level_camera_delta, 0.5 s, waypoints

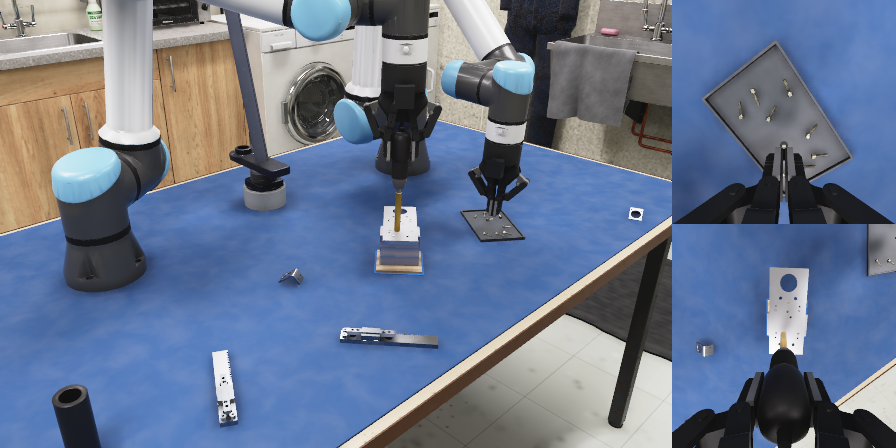R 110 346 1022, 0 100 0, 100 0 -6, 35. L 333 533 1186, -2 100 4, 87 4 -48, 2. Camera 592, -1 44 90, 100 1 0

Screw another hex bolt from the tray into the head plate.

R500504500500500500490 L501478486525472513498
